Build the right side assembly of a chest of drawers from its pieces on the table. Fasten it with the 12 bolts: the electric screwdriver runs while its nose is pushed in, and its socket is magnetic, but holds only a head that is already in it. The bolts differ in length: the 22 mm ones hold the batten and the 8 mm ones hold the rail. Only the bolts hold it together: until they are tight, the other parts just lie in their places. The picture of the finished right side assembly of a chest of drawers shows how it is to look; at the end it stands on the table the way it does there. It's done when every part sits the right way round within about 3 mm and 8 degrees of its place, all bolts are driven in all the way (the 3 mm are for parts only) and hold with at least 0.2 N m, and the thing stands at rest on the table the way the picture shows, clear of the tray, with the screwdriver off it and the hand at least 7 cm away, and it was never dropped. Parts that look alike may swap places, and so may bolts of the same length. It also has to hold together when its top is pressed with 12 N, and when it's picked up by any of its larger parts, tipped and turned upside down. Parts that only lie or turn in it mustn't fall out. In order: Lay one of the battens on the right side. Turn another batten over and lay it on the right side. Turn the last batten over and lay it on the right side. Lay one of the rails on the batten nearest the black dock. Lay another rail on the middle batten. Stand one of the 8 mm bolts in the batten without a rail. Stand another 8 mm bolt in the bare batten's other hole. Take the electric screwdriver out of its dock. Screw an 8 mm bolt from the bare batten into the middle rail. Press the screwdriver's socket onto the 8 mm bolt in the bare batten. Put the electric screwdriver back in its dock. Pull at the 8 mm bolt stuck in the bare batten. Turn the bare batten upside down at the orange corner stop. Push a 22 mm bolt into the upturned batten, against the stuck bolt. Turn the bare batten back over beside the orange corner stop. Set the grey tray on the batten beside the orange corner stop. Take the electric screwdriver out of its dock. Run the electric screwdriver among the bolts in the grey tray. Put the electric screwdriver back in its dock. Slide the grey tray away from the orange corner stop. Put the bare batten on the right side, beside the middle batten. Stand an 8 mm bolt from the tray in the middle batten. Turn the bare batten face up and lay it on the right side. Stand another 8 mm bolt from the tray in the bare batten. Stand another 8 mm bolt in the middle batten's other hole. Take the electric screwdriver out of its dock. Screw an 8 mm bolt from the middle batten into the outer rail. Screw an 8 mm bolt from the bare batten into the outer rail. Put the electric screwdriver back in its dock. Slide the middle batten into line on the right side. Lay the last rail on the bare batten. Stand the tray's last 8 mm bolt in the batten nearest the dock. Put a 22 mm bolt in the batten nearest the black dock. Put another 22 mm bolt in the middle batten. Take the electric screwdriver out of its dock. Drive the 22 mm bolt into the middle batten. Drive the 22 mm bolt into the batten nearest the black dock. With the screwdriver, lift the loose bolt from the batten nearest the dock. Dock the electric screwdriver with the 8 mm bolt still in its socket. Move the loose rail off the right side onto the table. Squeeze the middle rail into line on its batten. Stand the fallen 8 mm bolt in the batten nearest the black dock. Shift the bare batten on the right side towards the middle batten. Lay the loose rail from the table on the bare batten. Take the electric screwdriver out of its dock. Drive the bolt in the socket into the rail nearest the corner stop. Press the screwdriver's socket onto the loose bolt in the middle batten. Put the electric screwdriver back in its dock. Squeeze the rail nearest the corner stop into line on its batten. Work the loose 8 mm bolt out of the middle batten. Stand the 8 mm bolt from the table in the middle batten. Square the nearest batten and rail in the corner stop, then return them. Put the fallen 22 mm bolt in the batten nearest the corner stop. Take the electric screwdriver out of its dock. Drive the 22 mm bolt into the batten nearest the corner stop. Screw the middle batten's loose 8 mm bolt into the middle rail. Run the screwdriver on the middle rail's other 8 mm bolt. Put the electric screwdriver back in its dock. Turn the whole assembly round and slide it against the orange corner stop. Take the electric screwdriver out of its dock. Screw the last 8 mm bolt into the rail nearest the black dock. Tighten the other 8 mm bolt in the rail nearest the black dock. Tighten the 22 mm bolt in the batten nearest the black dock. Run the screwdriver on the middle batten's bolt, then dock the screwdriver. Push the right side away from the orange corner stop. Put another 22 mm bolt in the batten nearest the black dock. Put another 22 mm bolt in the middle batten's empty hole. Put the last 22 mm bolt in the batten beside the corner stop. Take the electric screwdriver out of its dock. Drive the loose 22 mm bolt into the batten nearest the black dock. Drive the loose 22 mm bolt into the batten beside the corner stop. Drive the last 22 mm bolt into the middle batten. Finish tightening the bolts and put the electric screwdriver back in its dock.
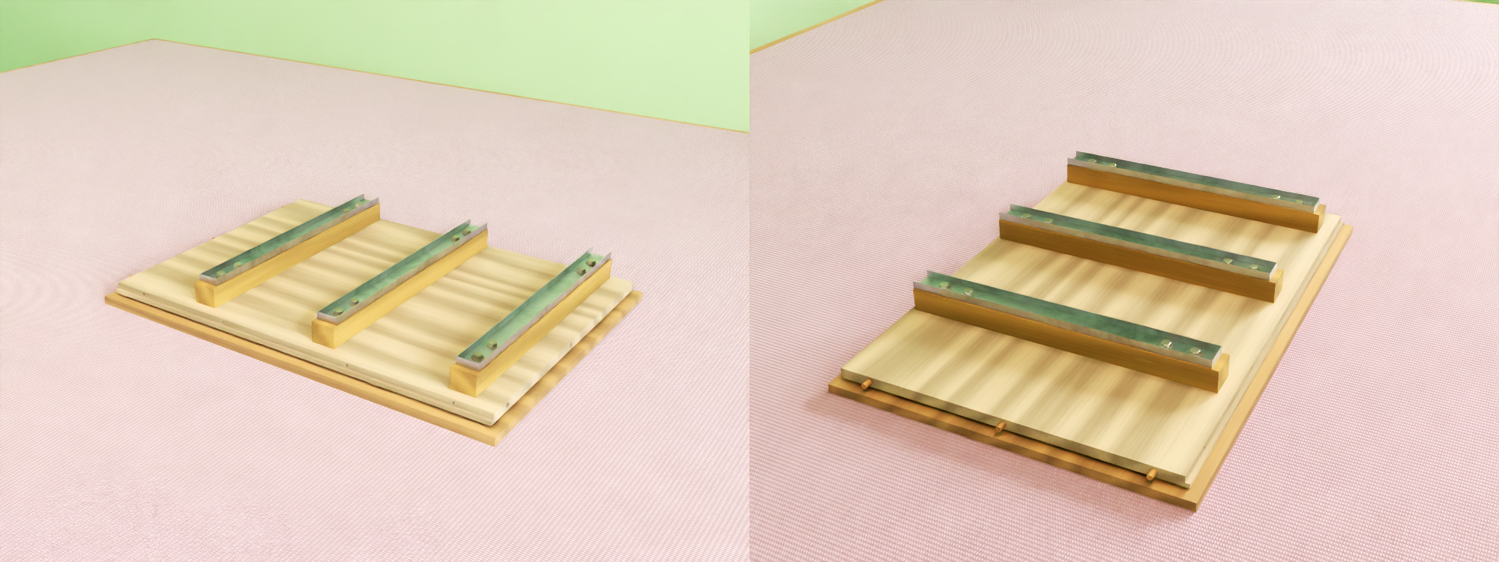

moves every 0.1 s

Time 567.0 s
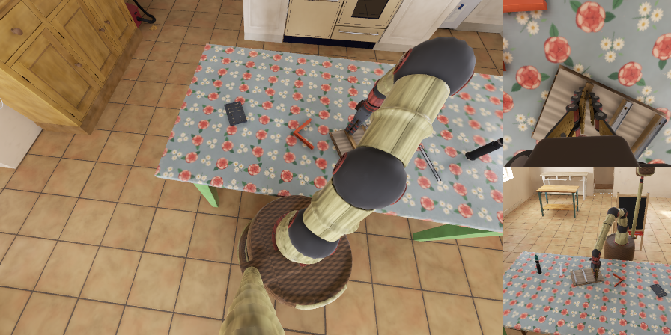C566 R624705393500600503575497566006e582564326

R499500501
R499500500
R499501499
hold
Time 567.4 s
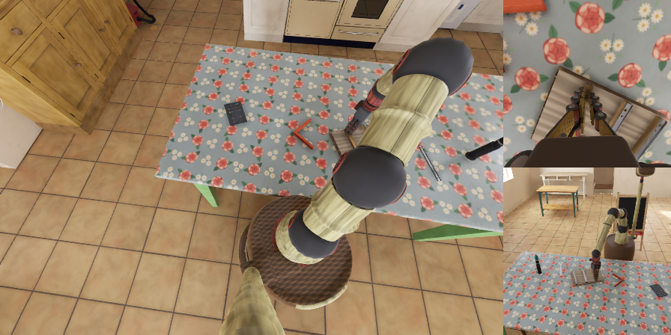C566 R624706394500600503575497566006e582565327

R500501499
hold
hold
hold
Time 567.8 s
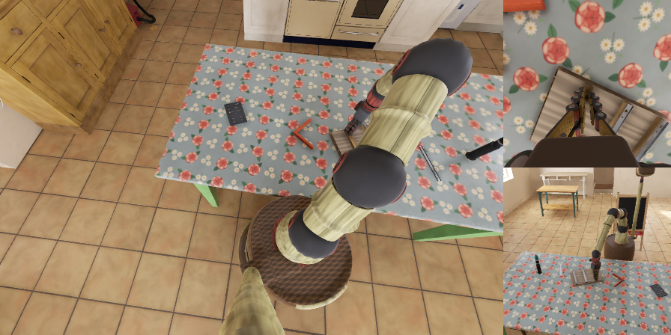C566 R624706394500600503575497566006e582565327

hold
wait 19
R499498499500500500505
hold
hold
